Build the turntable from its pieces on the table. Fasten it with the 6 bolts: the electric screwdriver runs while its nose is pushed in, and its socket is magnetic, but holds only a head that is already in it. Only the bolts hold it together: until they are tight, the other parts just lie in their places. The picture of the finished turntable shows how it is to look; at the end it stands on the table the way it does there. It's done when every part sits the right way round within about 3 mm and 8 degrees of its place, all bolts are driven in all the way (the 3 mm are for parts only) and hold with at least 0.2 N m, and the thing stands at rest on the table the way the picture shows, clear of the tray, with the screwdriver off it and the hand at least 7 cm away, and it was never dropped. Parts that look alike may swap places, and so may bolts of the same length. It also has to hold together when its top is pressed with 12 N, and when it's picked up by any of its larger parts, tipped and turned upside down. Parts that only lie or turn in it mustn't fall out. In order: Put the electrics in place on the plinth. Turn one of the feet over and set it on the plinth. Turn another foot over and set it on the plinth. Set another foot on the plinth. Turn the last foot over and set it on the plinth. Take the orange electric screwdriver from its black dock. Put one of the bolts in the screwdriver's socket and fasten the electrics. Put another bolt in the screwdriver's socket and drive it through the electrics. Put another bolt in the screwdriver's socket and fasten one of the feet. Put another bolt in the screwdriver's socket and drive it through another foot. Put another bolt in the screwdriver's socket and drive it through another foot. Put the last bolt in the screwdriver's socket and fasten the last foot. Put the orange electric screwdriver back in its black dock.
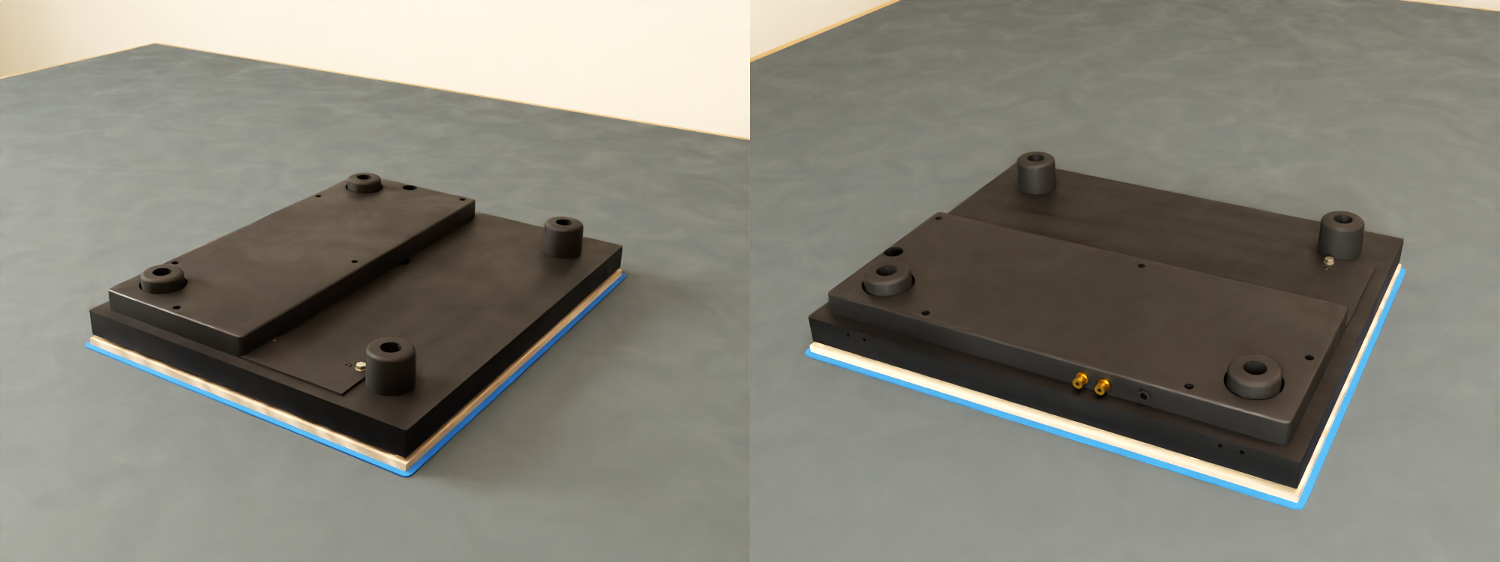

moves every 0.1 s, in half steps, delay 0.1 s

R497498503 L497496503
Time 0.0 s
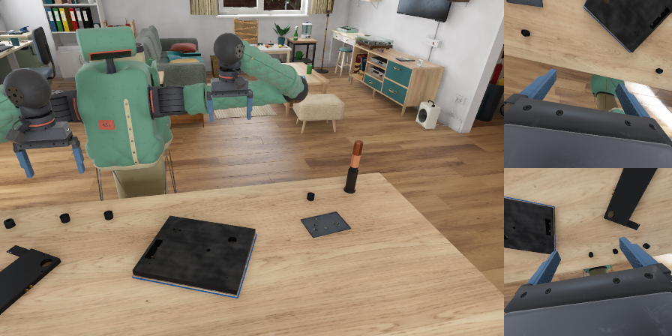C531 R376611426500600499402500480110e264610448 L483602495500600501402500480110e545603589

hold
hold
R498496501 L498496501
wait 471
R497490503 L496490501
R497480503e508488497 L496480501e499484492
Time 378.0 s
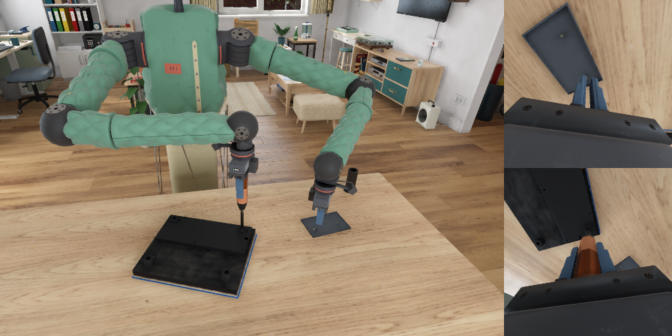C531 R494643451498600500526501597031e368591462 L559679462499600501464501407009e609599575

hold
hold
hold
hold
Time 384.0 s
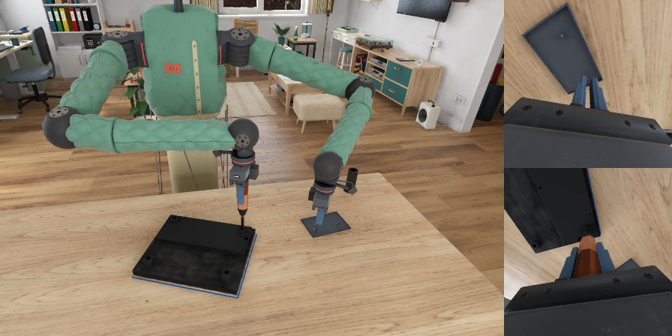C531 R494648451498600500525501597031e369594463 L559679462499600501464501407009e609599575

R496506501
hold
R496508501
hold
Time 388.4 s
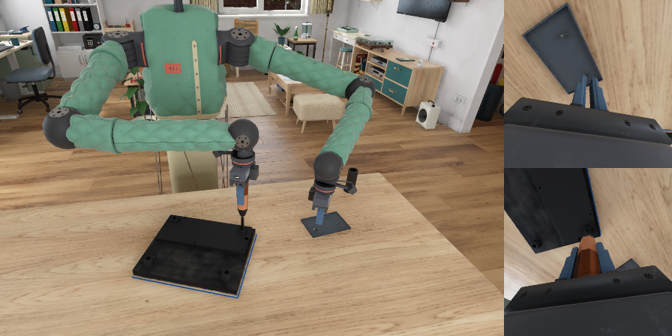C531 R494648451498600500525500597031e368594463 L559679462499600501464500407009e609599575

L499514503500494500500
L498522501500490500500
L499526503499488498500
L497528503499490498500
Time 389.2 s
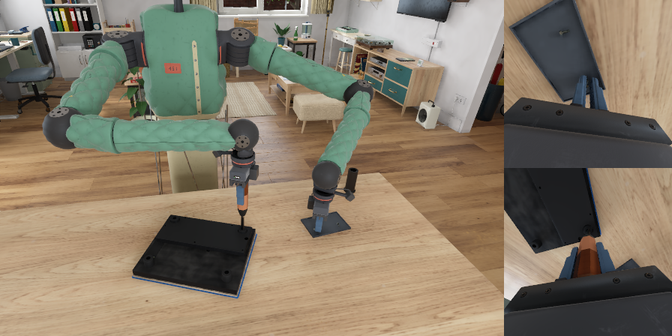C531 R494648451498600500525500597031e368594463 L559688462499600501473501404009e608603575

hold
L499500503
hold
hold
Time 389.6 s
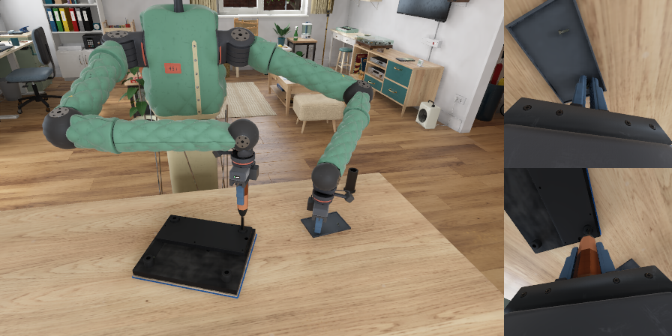C531 R494648451498600500525500597031e368594463 L559689463499600501473501404009e608604575

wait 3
L498498501499498498491
hold
L496498501500500500500
hold
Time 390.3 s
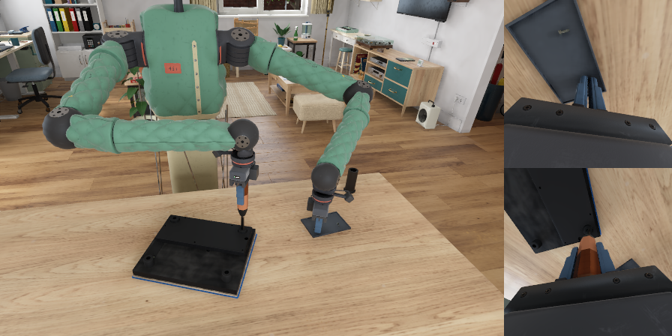C531 R494648451498600500525500597031e368594463 L559689462499600501473501404002e608604575

hold
L499498503
hold
hold
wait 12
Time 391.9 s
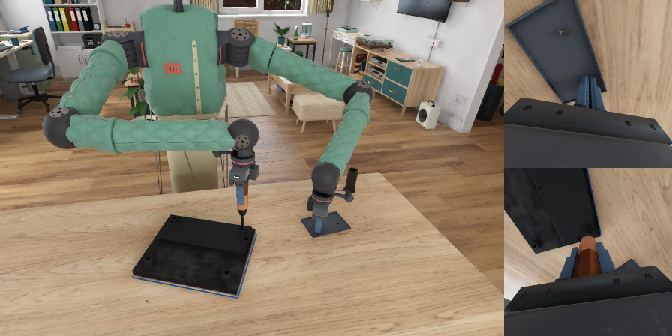C531 R494648451498600500525500597031e369594463 L559690463499600501473501404002e608604575

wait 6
R497506503 L498496501
L498492501
R497500503 L498484501
R497490503 L496474501
R497476503 L491466499499500504500
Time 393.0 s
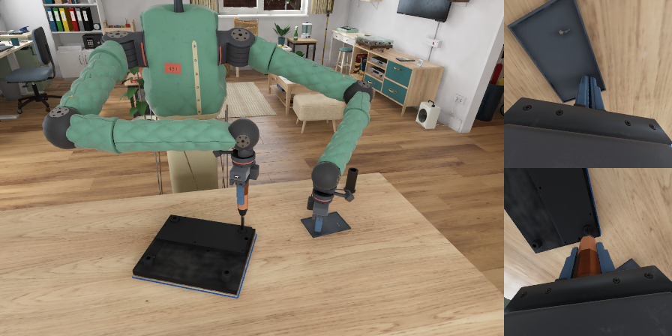C531 R494647451498600500525501597031e369593463 L559687462499600501473501404002e608603575

R499462503 L486462496501498510500
R507438502 L477462495504498518500
R517428500 L466466495505496526500e495502485
R527424499 L459470493505496532500
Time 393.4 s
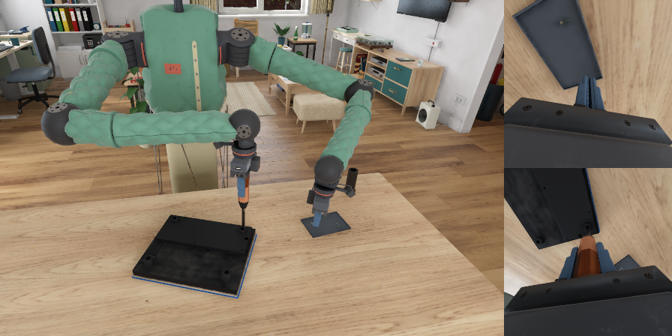C531 R496637451498600500525500597031e371588462 L554680461487599503475499403002e609602575

R535418498 L456474490506496536500
R542412498 L454478489507496538500
R541414496 L456478488506496536500
R541420496 L454478489506496536500
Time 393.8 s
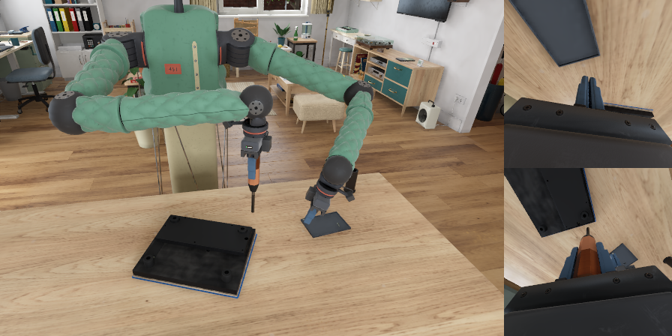C531 R505621450497600500525500597031e379579461 L545676459462592507478498402002e608604574

R539424495499500498500 L454476489507494538500
R531448498 L456476490506494536500
R523466498 L456476490506496536500
R513488500 L456474488506496536500
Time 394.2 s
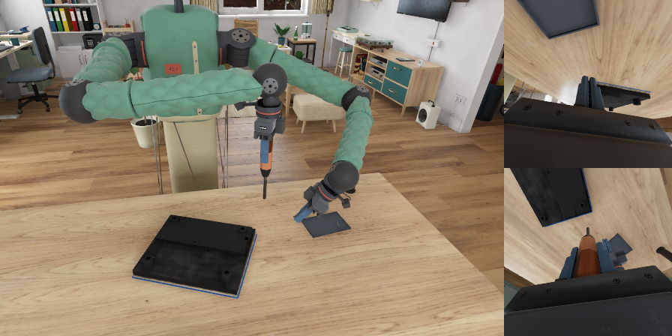C531 R512610449498600500525500597031e387573462 L536672456438578509482497402002e605609572

R504498499 L456474488507496538500e478532480
R500504500 L456472490506494536500
R499502503 L458472489506494536500
L460472489507496538500
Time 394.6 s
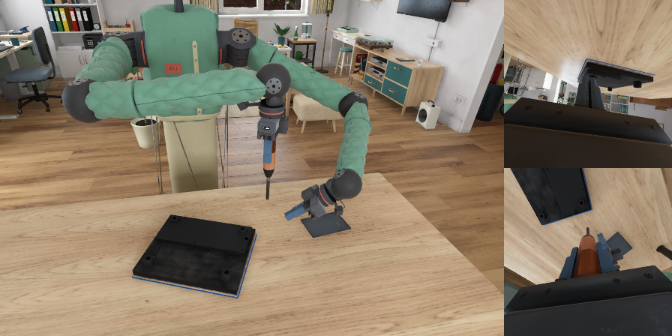C531 R513611449498600500525500597031e388573462 L528667453420559509487498401002e602615570

R497498503 L460470489505496539500
L460472489506494536500
R496498501 L460472489506494536500
L462474488506496534500
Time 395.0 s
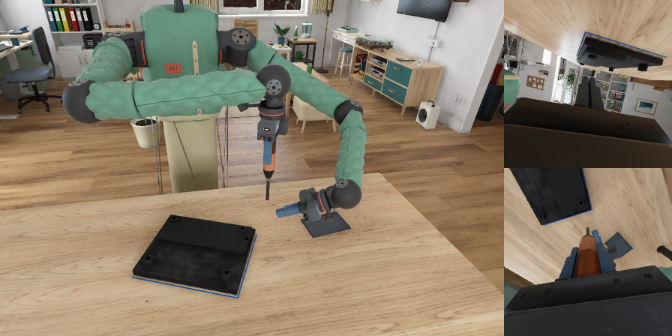C531 R513612449498600500525500597031e388573462 L519661450405531508491499400002e598623569

R498496501 L469478490504496528500
L477480493503498520500
L485486499503498514500e483516483
L492490501
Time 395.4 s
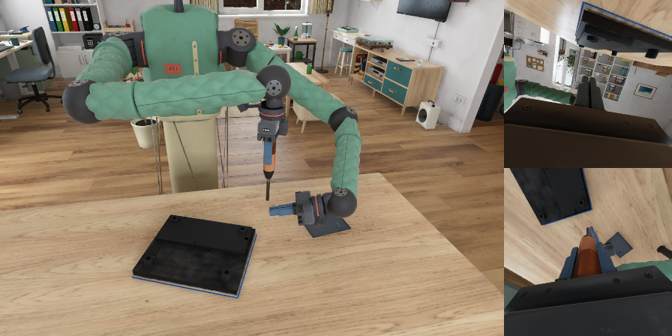C531 R513612448498600500525500597031e388573462 L515658448402518507492500400002e595628567

L498494501
L498496501500500500500
hold
hold
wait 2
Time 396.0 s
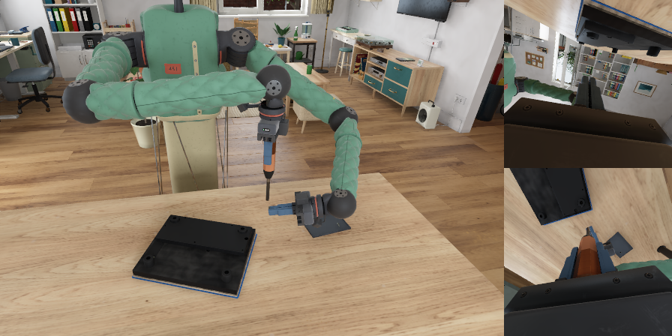C531 R513612448498600500525500597031e388573462 L515658448402518507493500400002e595628567

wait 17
R499498503
R501502502
R503508501
R504514501
R504518501
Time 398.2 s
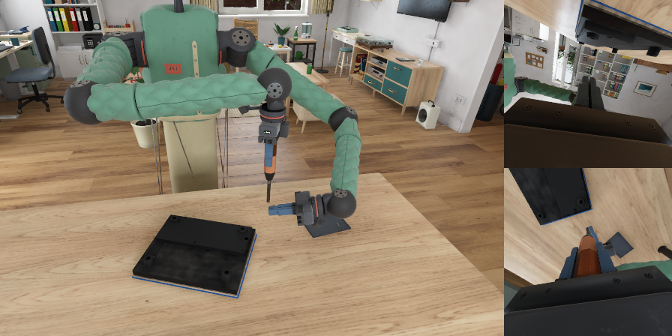C531 R514615448498600500525500597031e389575462 L515658448402518507493500400002e595628567

R504514501
R501508502
R497504503
R495502504
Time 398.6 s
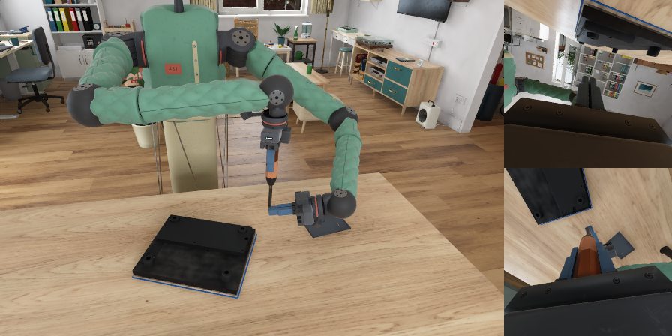C531 R515618448498600500525500597031e390576463 L515658448402518507493500400002e595628567

R495500504
R497500503
R496500501
R496500501
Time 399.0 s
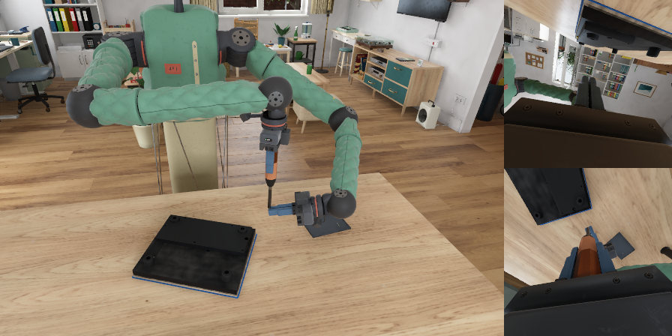C531 R515619448498600500525500597031e389577462 L515658448402518507493500400002e595628567

hold
hold
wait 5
R497498503500496500500
R497496503500492500500
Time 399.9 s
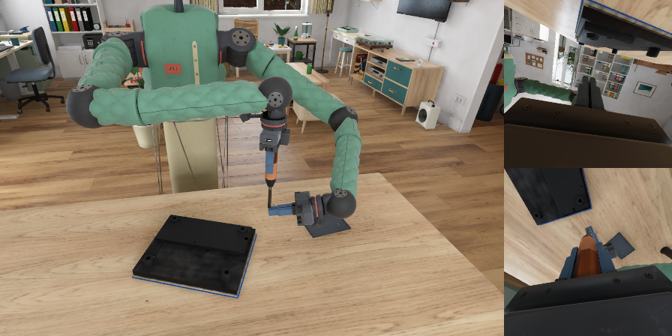C531 R515619448498600500525500597031e389577462 L515658448402518507493500400002e595628567

R497496503500484500500
R497496503500476500500
R497496503500468500500
R499494503500464500500
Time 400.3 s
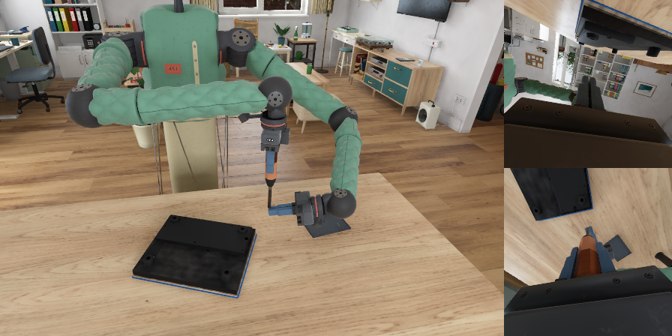C531 R515619448499600500512500599031e389576462 L515658448402518507493500400002e595628567

R497494503500462500500
R497494503500462500500
R496496501500462500500
R496496501500462500500
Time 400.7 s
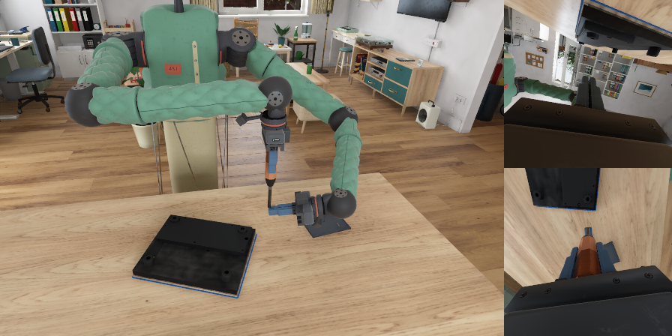C531 R514618449499600499484501599031e389575462 L515658448402518507493500400002e595628567

R496494501500462500500
R496494501500464500500
R499494503500464500500
R497496503498462501500
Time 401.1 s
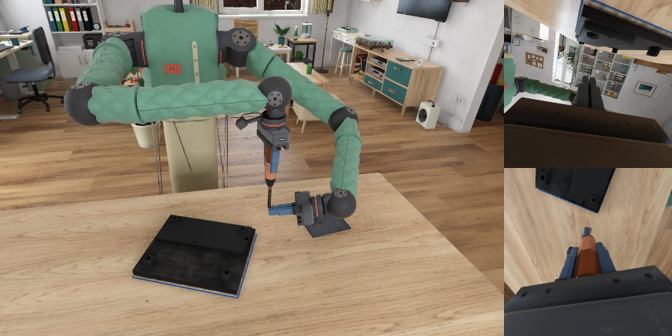C531 R514618448499600499458500591031e389575462 L515658448402518507493500400002e595628567

R497494503498462501500
R496494501500462500500
R496496501500462500500
R496496501500462500500
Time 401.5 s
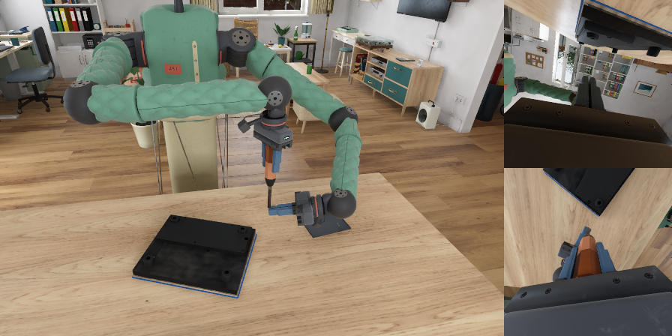C531 R514618448499600498434501575031e388574462 L515658448402518507493500400002e595628567

R496496501500464500500
R498496501500464500500
R499496503498462501500
R499496503498462501500
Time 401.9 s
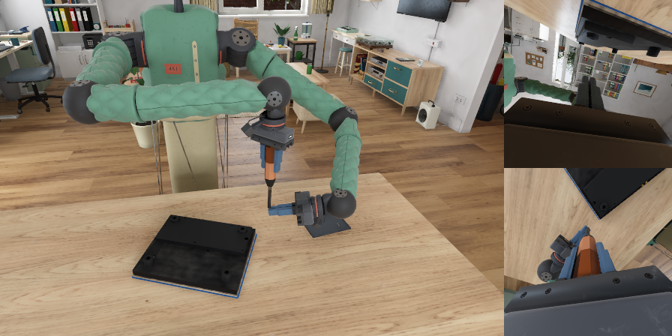C531 R514619448500600499416501554031e388573462 L515658448402518507493500400002e595628567

R498496501498470501500
R496496501500478500500
R496496501500488500500
hold
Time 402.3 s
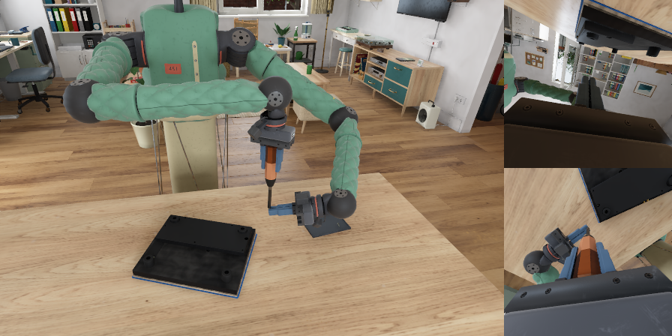C531 R514619448500600499407501536031e388573462 L515658448402518507493500400001e595628567

hold
hold
hold
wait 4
R498494501498508501500
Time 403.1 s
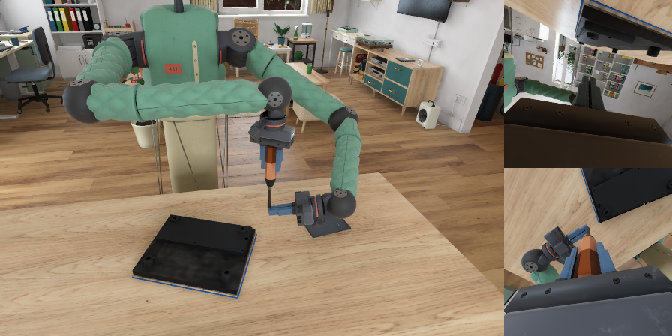C531 R514619448500600499407501536031e388573462 L515658448402518507493500400002e595628567

R498496501498518501500
R498496501498530501500
R496496501498536501500
R496496501498538501500
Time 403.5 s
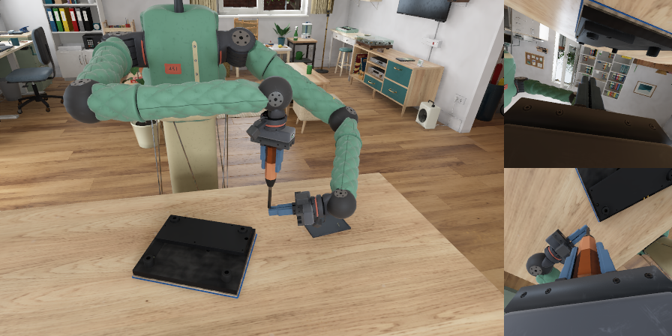C531 R514619448499600499413500550031e389573462 L515658448402518507493500400002e595628567

R496496501498538501500
R496496501498540501500
R498496501498542501500
R498496501498540501500
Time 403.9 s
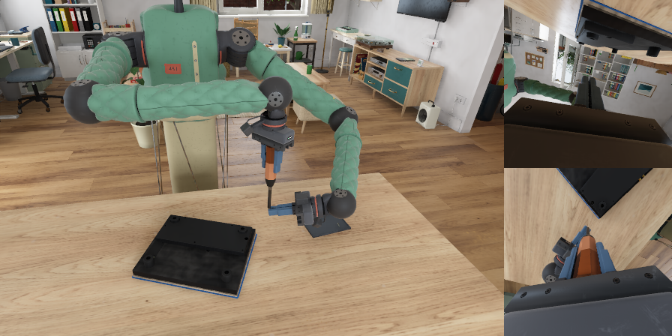C531 R514619448499600499431500573031e389574462 L515658448402518507493500400002e595628567

R496496501498540501500
R497496503498538501500e514518504
R497496503498540501500
R499496503498538501500
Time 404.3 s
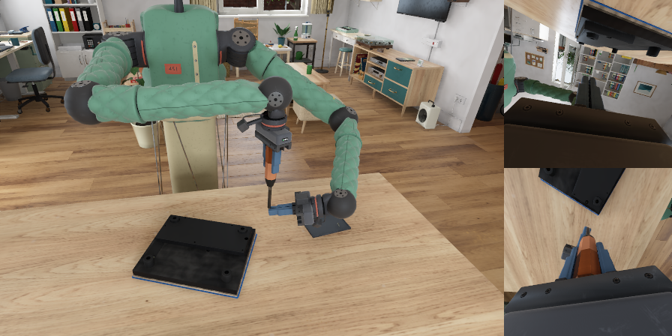C531 R514619448499600499455500589031e389576462 L515658448402518507493500400002e595628567

R498496501498540501500
R496496501498540501500
R494496502498540501500
R496496501498538501500
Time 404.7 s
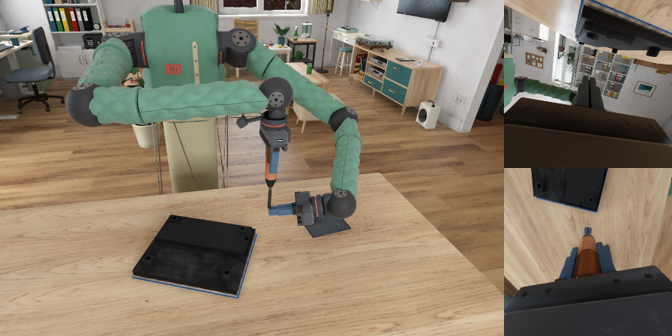C531 R515619448498600500483500599031e389576462 L515658448402518507493500400002e595628567

R496494501500540500500
R499494503498540501500 L499496503
R499496503498538501500
R499496503498530501500
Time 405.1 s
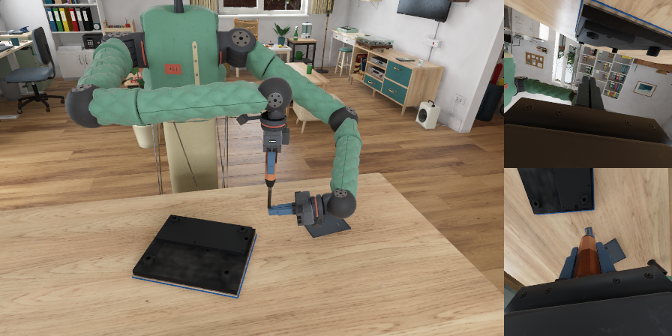C531 R515619448498600500513500599031e389577462 L515658448402518507493500400002e595628567

R496496501500520500500
R496496501498512501500
hold
R497496503498500501500
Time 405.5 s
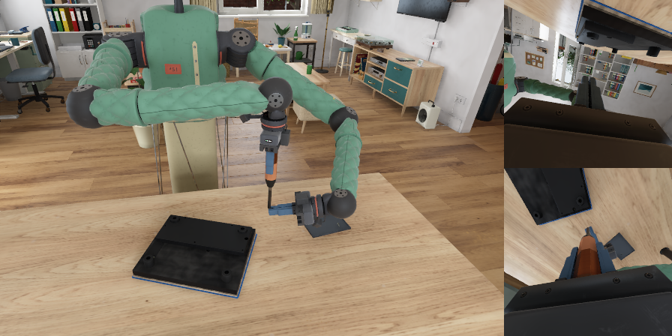C531 R515619448498600500526500597031e389577462 L515658448402518507493500400002e595628567

hold
hold
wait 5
L499496503500500500514
L499496503500500500507
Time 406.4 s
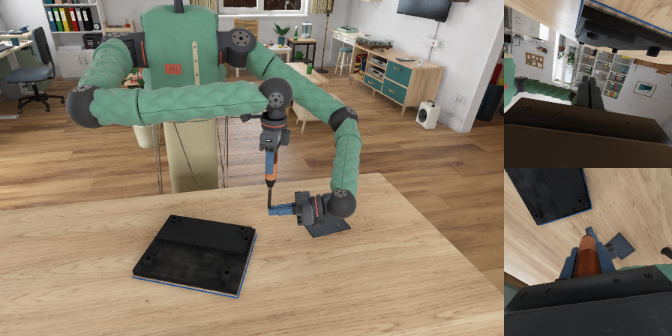C531 R515619448498600500525501597031e389577462 L515658448402518507493500400002e595628567

hold
R498494501
hold
hold
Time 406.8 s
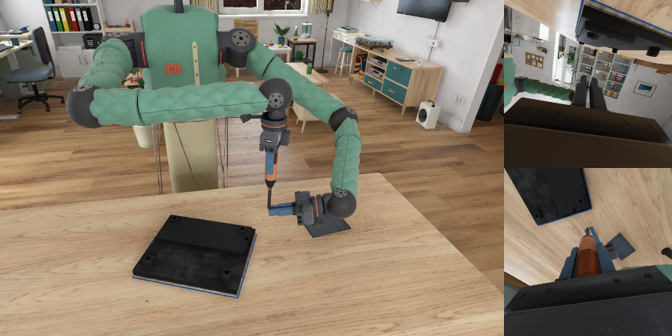C531 R515619448498600500525501597031e389577462 L515658448402518507493500400008e595628567

R497492503 L501496502
R497488503 L509494501
R494482502 L520494502497502499500
R485480499 L527496505494506496500
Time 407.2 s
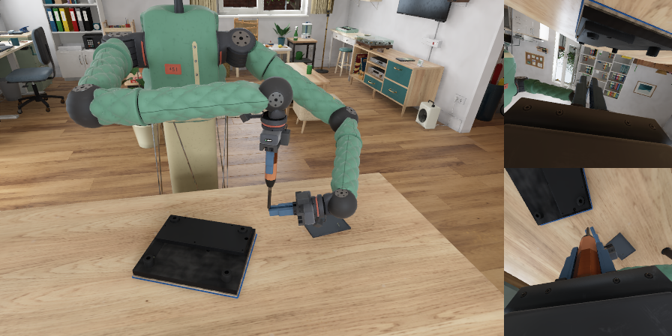C531 R515619448498600500525501597031e389576462 L516658448402518507493500400008e595628568

R473484495 L532500508490512491500
R451492487502500499500 L536504513485518486500
R430500480 L535510515481522483500
R415508475 L536514519478524480500
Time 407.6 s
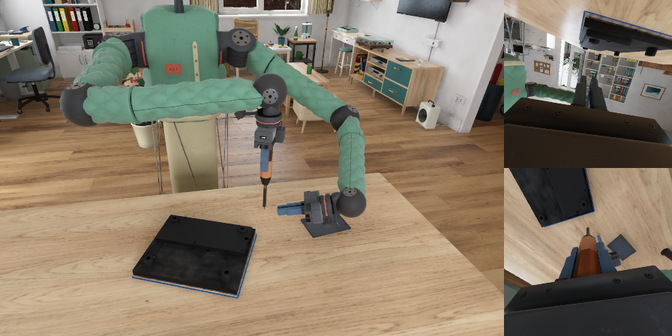C531 R507617446498600500525500597031e380576461 L524659450404526515483493402008e596625566

R412514473 L536514519478524478500e496480476
R414516473 L539514520478524478500
R414516473 L539514520478526480500
R410518474 L540518522478526480500
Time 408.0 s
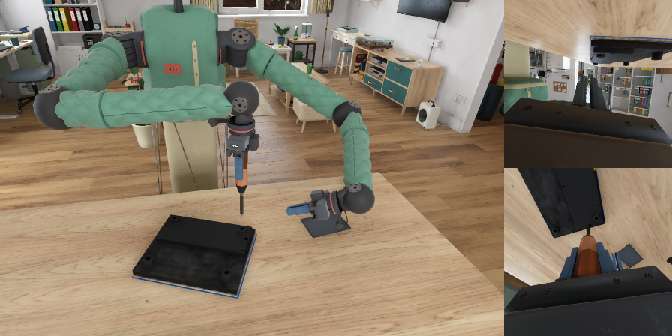C531 R487622439498600500525500597031e363578461 L533663454415545527461480410008e598620565

R410518474 L538514518478526478500
R408516473 L540514518478526478500
R407516469 L538514517478526478500
R410516472 L537512515478526478500
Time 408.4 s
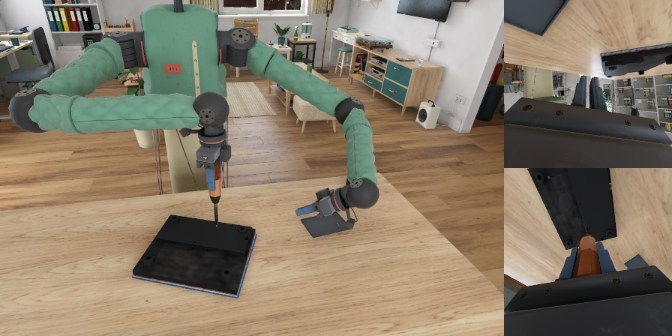C531 R471626434498600500525500597031e346581462 L541666457426559532444474421008e600616565

R405518472 L541512515476526479500
R408518473 L541514515478524478500e504482494
R407516471 L543516515478526478500
R409514470 L539514514478526480500
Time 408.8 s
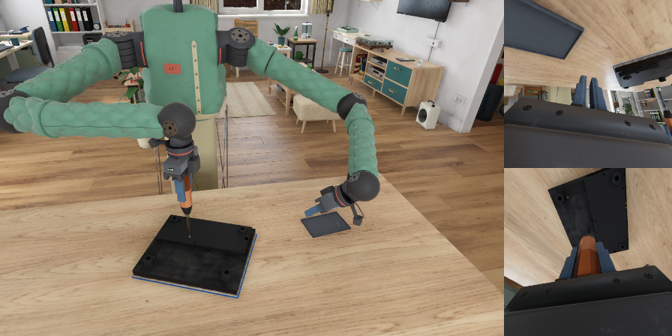C531 R451631427498600500525500597031e329583466 L550670460443575533427472437008e602611568

R405516470 L541514513476526479500
R412514473 L541512515476526479500
R424510478 L541512515478526478500
R443506482 L541512513478524478500
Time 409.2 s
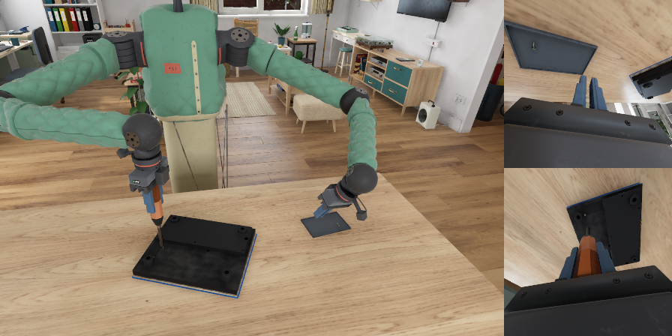C531 R433634421498600500525500597031e315584471 L559673463461588529413475458008e606608572

R463502490 L541512513478524478500
R480500496 L541512513478526480500
L542510511478526480500
R496498501 L541508509476526479500
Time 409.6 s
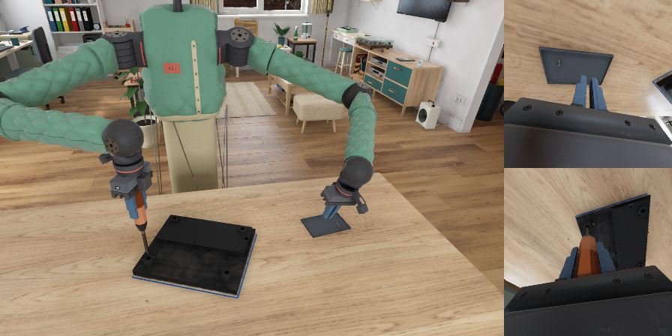C531 R426636419498600500525500597031e312584473 L568676465480596519404484478008e609605579

R498498501 L539508508476524479500
R498500501 L532506508481522481500
L529504509484518484500
L519502506488514489500
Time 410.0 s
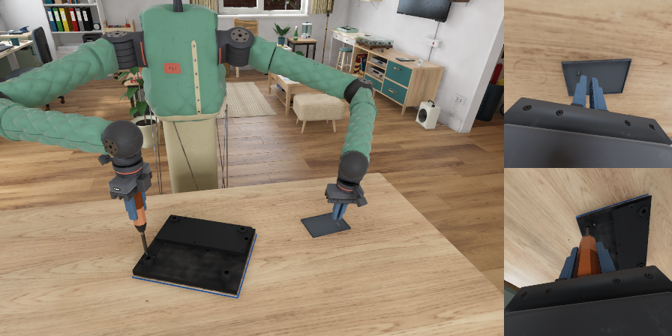C531 R426637418498600500525500597031e312585473 L575679466496600506400496497008e612602586

R499496503 L512500504492508494500
L503498503497504497500
hold
hold
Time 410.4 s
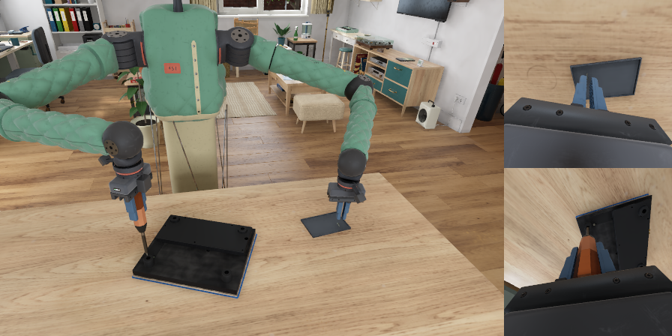C531 R426637418498600500525500597031e312585473 L578679467500600502400500502008e612602588

hold
hold
hold
hold
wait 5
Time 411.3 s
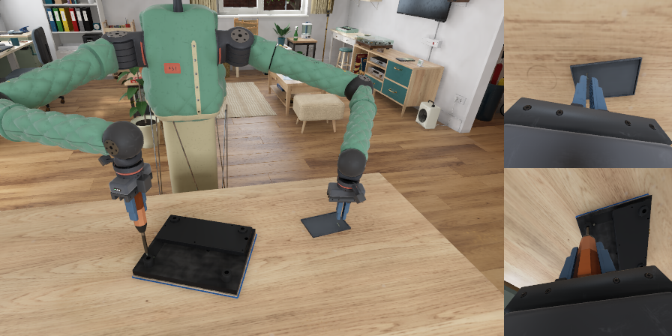C531 R426637418498600500525500597031e312585473 L578679467500600502400500502008e612602588

hold
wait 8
R496498501
R496500501
R497502503
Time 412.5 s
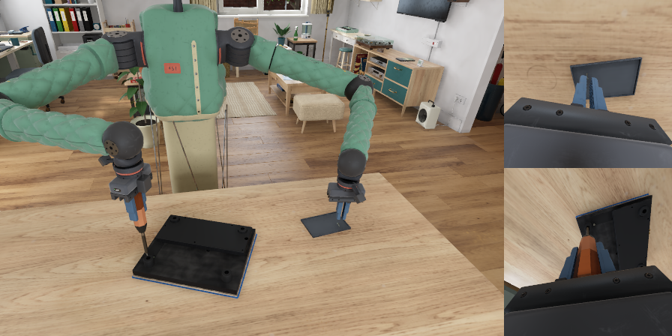C531 R426638418498600500525500597031e312585473 L578679467500600502400500502008e612602588

R499504503
R499506503
R499506503
R498506501
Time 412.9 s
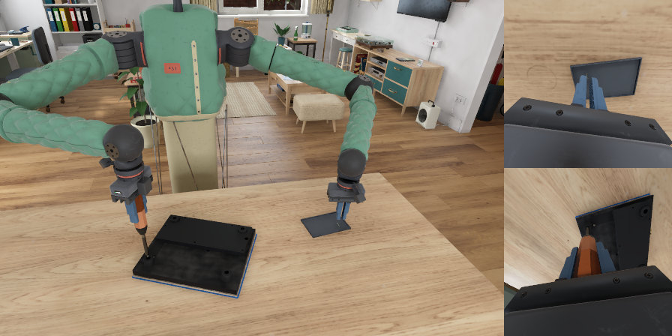C531 R426639418498600500525500597031e312586473 L578679467500600502400500502008e612602588

R498506501
R499504503
R499504503
hold
